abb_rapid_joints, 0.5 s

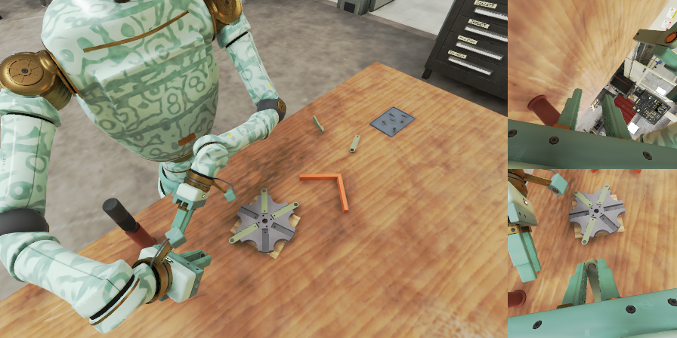R joints 64 37 -48 81 133 -112 -41, 528 -170 168, -17 60 -79, 93 35 7, 17. L joints 46 7 -68 104 47 -59 -51, 418 -181 130, 30 -80 -52, 42 -38 82, 31. Torso joints 294. Base. Camera 772 -174 712, -51 34 -79, 63 77 -7
T_ROB_R: MoveAbsJ [64.5,37.3,-47.5,81.1,132.8,-111.9,-40.7], vmax, fine, tool0;
T_ROB_R: g_MoveTo 17.1;
T_ROB_L: MoveAbsJ [45.7,7.2,-67.6,103.9,46.7,-58.8,-50.7], vmax, fine, tool0;
T_ROB_L: g_MoveTo 30.9;
Set_torso [293.6];
Set_base [0.0,0.0,0.0];

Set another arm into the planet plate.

T_ROB_R: MoveAbsJ [72.5,32.6,-61.5,78.4,126.1,-106.5,0.0], vmax, fine, tool0;
T_ROB_R: g_MoveTo 0.0;
Set_base [0.0,-0.1,0.0];
